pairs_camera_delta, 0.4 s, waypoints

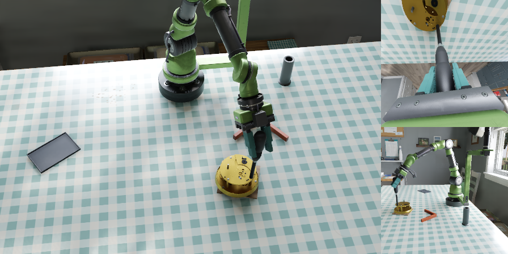R 191 61 1254, 23 93 28, 92 -30 25, 39. Camera 1974, 0 -65 -76

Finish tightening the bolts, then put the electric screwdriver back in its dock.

position x=+6 y=-24 z=-2 rotation rx=-0.1 ry=+0.0 rz=+0.1 grip=-10
